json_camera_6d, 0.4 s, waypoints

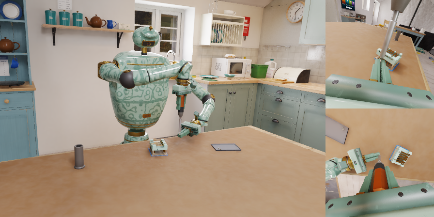R 96 -8 1395, -7 97 24, -66 14 -74, 29. L 98 147 1435, -66 35 -66, -74 -18 65, 3. Base. Camera 549, 4 -97 -23
{"right": {"position": [0.096, -0.008, 1.395], "rotation": [0.748, 0.209, -0.630, -0.661, 0.141, -0.737], "gripper": 0.029}, "left": {"position": [0.098, 0.147, 1.435], "rotation": [-0.104, -0.920, -0.378, -0.742, -0.181, 0.645], "gripper": 0.003}, "base": [0.000, 0.000, 0.000]}

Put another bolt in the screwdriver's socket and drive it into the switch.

{"right": {"position": [0.096, -0.003, 1.396], "rotation": [0.748, 0.209, -0.630, -0.661, 0.141, -0.737], "gripper": 0.019}, "left": {"position": [0.098, 0.147, 1.435], "rotation": [-0.104, -0.920, -0.378, -0.742, -0.181, 0.645], "gripper": 0.004}, "base": [0.000, 0.000, 0.000]}
